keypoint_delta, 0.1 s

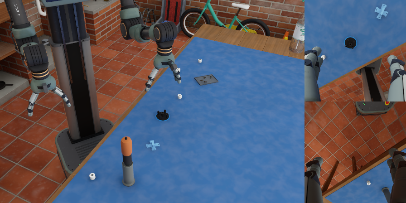R -399 740 911, 0 100 0, 88 0 47, 126, tips 0 -75 146, 12 74 147, -12 74 147. L 54 707 1038, 0 100 0, -88 0 -47, 126, tips 0 75 145, 12 -74 147, -12 -74 147. Base. Camera 924, 1 61 79, 100 -1 0

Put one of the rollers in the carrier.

R500500500 L501501502t500496500i500504500m500504500 B500500500
